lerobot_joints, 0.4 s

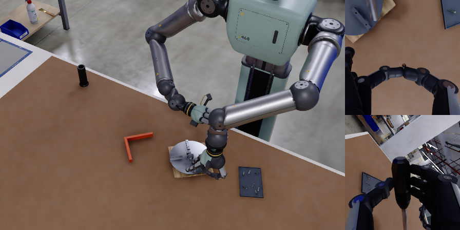R joints 5 49 -43 111 -29 30 55, 375 -13 187, 10 99 -1, 48 -4 88, 23, tips 0 -21 145, 23 19 146, 0 19 146, -23 18 147. L joints 90 8 -110 70 -71 6 62, 587 34 132, 1 0 -100, 3 100 0, 0, tips 0 9 129, 23 -84 142, 0 -5 131, -23 -88 140. Torso joints 785. Base. Camera 1499 333 1477, -61 -32 -73, -48 88 2
{"right_j1.pos": 5.4, "right_j2.pos": 49.0, "right_j3.pos": -42.7, "right_j4.pos": 110.9, "right_j5.pos": -29.2, "right_j6.pos": 30.4, "right_j7.pos": 55.3, "right_grip.pos": 18, "right_thumb_x.pos": 0.0, "right_thumb_y.pos": -21.4, "right_thumb_z.pos": 145.0, "right_index_x.pos": 23.0, "right_index_y.pos": 19.3, "right_index_z.pos": 146.0, "right_middle_x.pos": 0.0, "right_middle_y.pos": 19.0, "right_middle_z.pos": 145.9, "right_ring_x.pos": -23.0, "right_ring_y.pos": 18.4, "right_ring_z.pos": 146.5, "left_j1.pos": 90.1, "left_j2.pos": 7.5, "left_j3.pos": -109.9, "left_j4.pos": 70.1, "left_j5.pos": -70.8, "left_j6.pos": 6.5, "left_j7.pos": 62.2, "left_grip.pos": 0, "left_thumb_x.pos": 0.0, "left_thumb_y.pos": 9.3, "left_thumb_z.pos": 128.8, "left_index_x.pos": 23.0, "left_index_y.pos": -84.0, "left_index_z.pos": 142.1, "left_middle_x.pos": 0.0, "left_middle_y.pos": -4.8, "left_middle_z.pos": 130.7, "left_ring_x.pos": -23.0, "left_ring_y.pos": -88.4, "left_ring_z.pos": 140.4, "t1.pos": 785.0, "forward.pos": 0.0, "left.pos": 0.0, "turn_left.pos": 0.0}

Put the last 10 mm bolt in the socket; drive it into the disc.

{"right_j1.pos": 11.7, "right_j2.pos": 43.5, "right_j3.pos": -52.5, "right_j4.pos": 101.9, "right_j5.pos": -26.8, "right_j6.pos": 31.7, "right_j7.pos": 28.8, "right_grip.pos": 6, "right_thumb_x.pos": 0.0, "right_thumb_y.pos": 5.4, "right_thumb_z.pos": 133.0, "right_index_x.pos": 23.0, "right_index_y.pos": 3.8, "right_index_z.pos": 140.3, "right_middle_x.pos": 0.0, "right_middle_y.pos": 6.4, "right_middle_z.pos": 141.8, "right_ring_x.pos": -23.0, "right_ring_y.pos": 3.3, "right_ring_z.pos": 141.5, "left_j1.pos": 89.7, "left_j2.pos": 7.4, "left_j3.pos": -109.9, "left_j4.pos": 70.2, "left_j5.pos": -70.6, "left_j6.pos": 6.0, "left_j7.pos": 62.6, "left_grip.pos": 0, "left_thumb_x.pos": 0.0, "left_thumb_y.pos": 6.7, "left_thumb_z.pos": 127.3, "left_index_x.pos": 23.0, "left_index_y.pos": -84.5, "left_index_z.pos": 141.4, "left_middle_x.pos": 0.0, "left_middle_y.pos": -0.2, "left_middle_z.pos": 128.3, "left_ring_x.pos": -23.0, "left_ring_y.pos": -92.3, "left_ring_z.pos": 137.5, "t1.pos": 788.2, "forward.pos": 0.0, "left.pos": 0.1, "turn_left.pos": 0.0}
